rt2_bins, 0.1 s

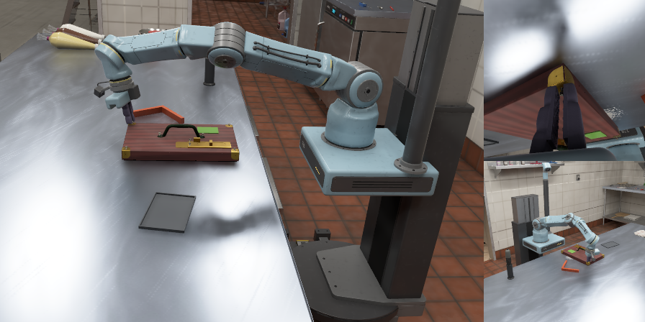R 715 -43 46, -22 7 -97, -34 -94 1, 6. Base. Camera 579 1364 586, -13 -89 -43, -99 11 7

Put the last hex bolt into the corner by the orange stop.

0 128 128 128 128 128 128 180 128 128 128
